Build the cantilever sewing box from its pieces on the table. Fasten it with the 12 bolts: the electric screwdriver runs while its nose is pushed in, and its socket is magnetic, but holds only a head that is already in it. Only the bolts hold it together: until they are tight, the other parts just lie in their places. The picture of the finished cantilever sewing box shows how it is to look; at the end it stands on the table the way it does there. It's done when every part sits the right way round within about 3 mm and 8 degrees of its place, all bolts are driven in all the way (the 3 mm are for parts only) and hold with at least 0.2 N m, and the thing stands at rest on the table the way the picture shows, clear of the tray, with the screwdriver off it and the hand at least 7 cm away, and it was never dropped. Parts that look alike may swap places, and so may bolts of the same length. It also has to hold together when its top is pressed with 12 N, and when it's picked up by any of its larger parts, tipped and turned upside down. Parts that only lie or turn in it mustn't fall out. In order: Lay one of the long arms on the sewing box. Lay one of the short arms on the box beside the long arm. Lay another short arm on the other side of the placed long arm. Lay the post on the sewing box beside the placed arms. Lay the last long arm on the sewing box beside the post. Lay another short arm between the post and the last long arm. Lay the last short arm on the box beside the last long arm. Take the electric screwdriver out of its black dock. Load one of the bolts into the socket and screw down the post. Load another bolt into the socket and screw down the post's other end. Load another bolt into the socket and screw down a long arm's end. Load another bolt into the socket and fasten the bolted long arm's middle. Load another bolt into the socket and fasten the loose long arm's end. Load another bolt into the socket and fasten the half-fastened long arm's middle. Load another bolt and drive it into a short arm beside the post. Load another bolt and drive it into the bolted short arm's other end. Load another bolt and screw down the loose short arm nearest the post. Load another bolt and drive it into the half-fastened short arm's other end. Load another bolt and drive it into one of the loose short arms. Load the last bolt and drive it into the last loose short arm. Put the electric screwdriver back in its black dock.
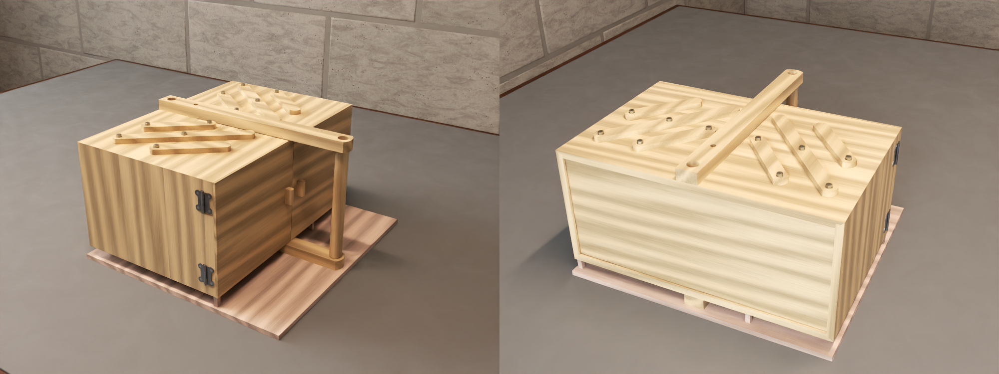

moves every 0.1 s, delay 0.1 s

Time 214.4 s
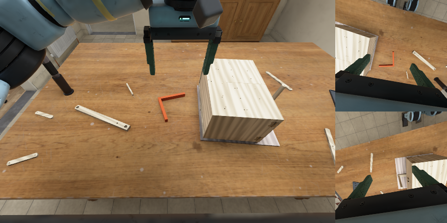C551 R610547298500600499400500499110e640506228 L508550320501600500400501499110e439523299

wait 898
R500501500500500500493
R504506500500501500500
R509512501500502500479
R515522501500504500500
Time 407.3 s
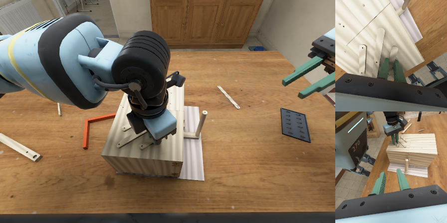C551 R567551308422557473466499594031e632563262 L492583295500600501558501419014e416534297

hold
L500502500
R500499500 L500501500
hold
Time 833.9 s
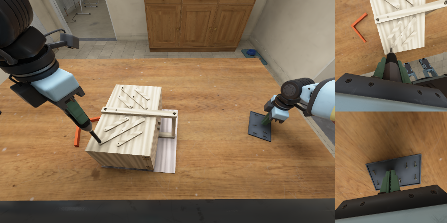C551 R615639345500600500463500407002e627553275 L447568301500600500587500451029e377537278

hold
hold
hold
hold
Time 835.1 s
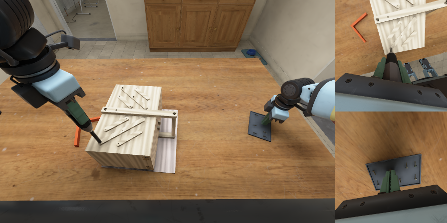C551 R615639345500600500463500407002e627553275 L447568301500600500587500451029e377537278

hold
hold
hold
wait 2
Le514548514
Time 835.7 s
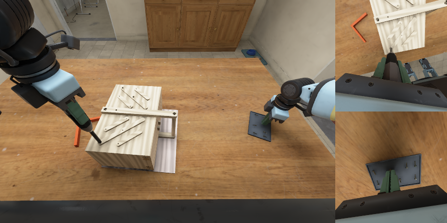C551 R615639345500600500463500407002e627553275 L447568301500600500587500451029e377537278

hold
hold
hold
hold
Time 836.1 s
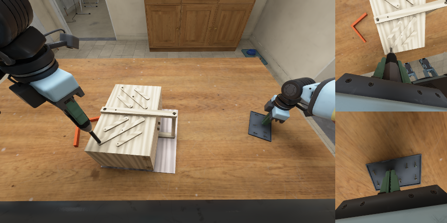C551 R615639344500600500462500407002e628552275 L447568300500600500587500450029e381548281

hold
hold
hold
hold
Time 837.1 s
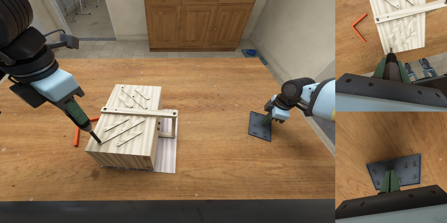C551 R615639344500600500463500407002e628552275 L447568300500600500587500451029e381548281

hold
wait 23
R500498501
R500493501
R498488500499502499500
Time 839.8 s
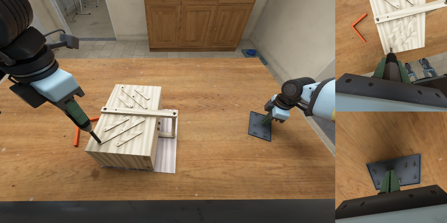C551 R615638344500600500463500407002e628552275 L447568300500600500587500451029e381548281

R494484497497504499500
R488484496495507498500
R482486494493511497500
R478490493491513496500
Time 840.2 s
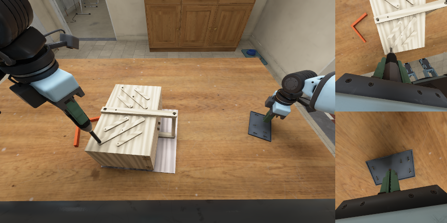C551 R611631343502600495455496411002e628550275 L447568300500600500587500451029e381548281

R477491493489514495500
R476491493489514495500
R476491493489514495500
R477492492490515496500
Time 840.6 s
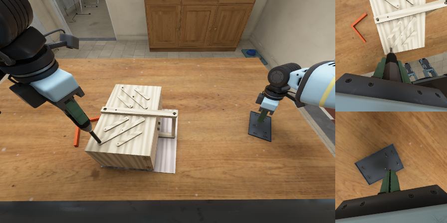C551 R602627340506598479437488423002e623548281 L447568300500600500587500450029e381548281

R477492492490515496500e484497514
R476492492489515495500 L500502501
R475491492489515495500 L500497500
R475492491490514496500 L500489500e499489500
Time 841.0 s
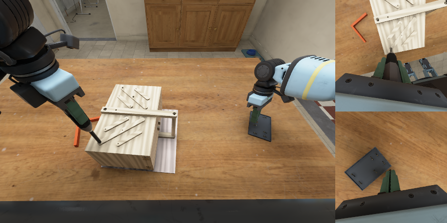C551 R591624336506593463420482442002e615548287 L447568300500600500587500451029e381548281

R476491492490514496500 L501480499e499479500
R475490492490515496500 L505474499501500499500e502474502
R473492491490515495500 L514477500502500498500e506475505
R473492491489514495500 L526484502503500497500e511474508
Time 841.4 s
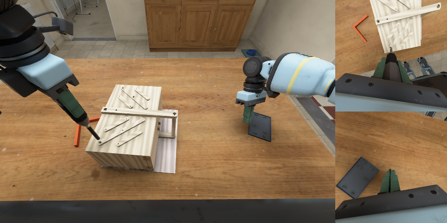C551 R581620333503586449409481464002e608548292 L448560300501600501587499451029e381541282

R474490492489514496500 L539491503505500495500e515470510
R475491492490515496500 L548497503506500493500e520474512
R475491491490515495500 L552501502507500493500
R473487494490515496500 L553498503507500492500
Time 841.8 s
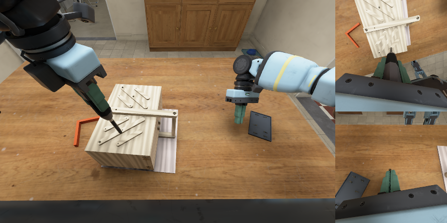C551 R569616329496577436402484487002e602551296 L465557302509599508587497450029e388531286

R474494491489515496500 L552502503506500493500e533496520
R474490493490515496500 L554497504507500492500
R474490491490514495500e493502504 L555497503507500492500
R474489493490514495500 L555497503507500492500
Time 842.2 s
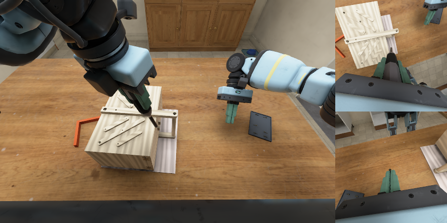C551 R558611325485567427401491511002e597551298 L488557303519597518586492450029e403527294

R475491493489515496500 L554499503507500492500
R475491494489515496500 L551501504507500493500
R475491494490515496500 L547504505506500494500
R474491494491515496500 L538507505505500495500
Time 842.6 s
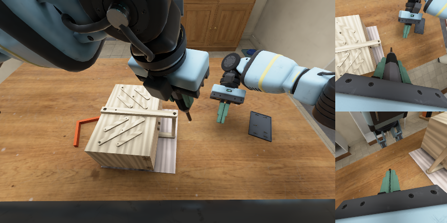C551 R547606323474557422406501533002e594552299 L510557305528592527585489449029e419525300

R475491495491514496500e499499501 L526511506503500496500
R478492496492511497500 L515513506e509506502
R484494498494509498500 L507511504
R491496498496506498500 L503507502
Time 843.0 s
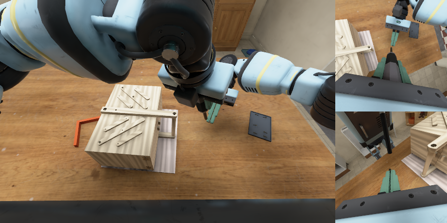C551 R537603321462549421414511549002e593553299 L521563307532590530585487449029e429528302

hold
R499499500
hold
hold
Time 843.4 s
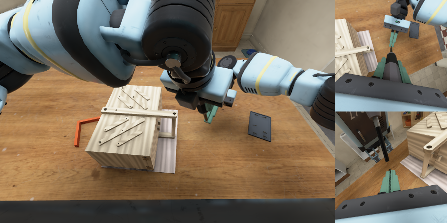C551 R535603321459547422416514552002e593553299 L521565308532590530585487449029e429529302

hold
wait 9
L500500500501500499500
hold
L499499500500500500500
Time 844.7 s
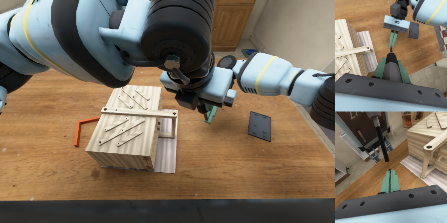C551 R535603321460547422416514552002e593553299 L521565308532589531585487449029e429529302

hold
L500499500
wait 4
L501501500
L502505502
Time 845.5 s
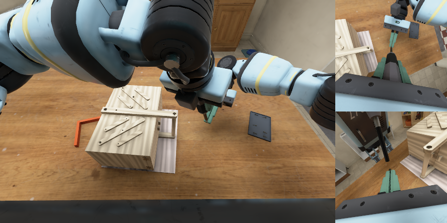C551 R535603321460547422416514552002e593553299 L521565308532590530585487449029e429529302

L503507503
L503506503
L502504502
L502503501
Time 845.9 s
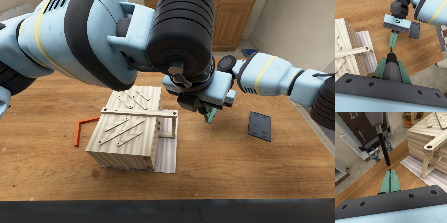C551 R535603321460547422416514552002e593553299 L522567309532590530585487449029e430531303

hold
hold
hold
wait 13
L500501500
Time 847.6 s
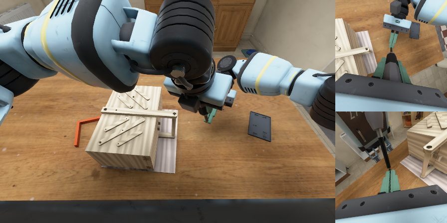C551 R535603321460547422416514552002e593553299 L523568309532590530585487449029e430532303

L500502501
L501503501
L501503502
L502503501
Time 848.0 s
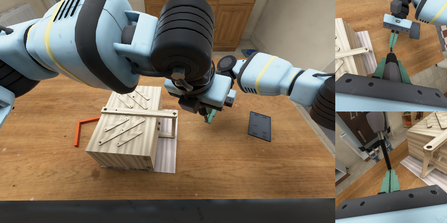C551 R535603321460547422416514552002e593553299 L523569310532590530585487449029e430532303

L502504502
hold
L501503501
hold
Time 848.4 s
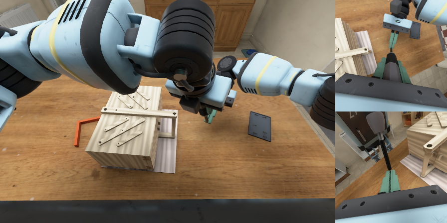C551 R536604321460548422416514552002e593553299 L523570310532590530585487449029e430533303

L501503501
L501504501
hold
L501503501
L501503501
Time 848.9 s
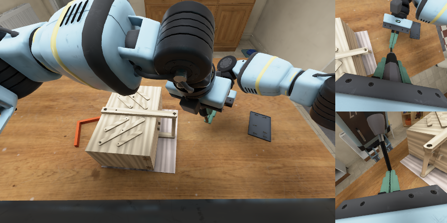C551 R536604321460548422416514552001e593553299 L523571310532590530585487449029e430533303

R499497499
L501504501
hold
hold
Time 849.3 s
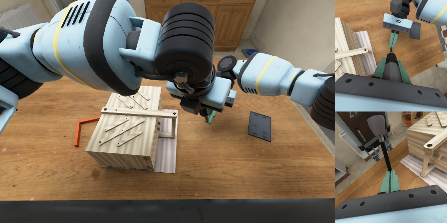C551 R536604321460548422416514552002e593553299 L524572311532590530585487449029e431533303

L501503501
L501504501
L500502501
L499499499
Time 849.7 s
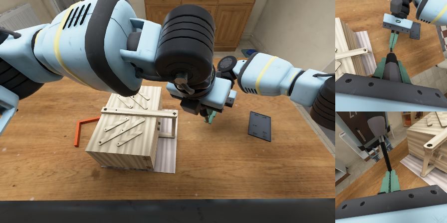C551 R536604321460548422416514552002e593553299 L524572311532590531585487449029e431534303

L499498499
hold
hold
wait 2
Le506530503
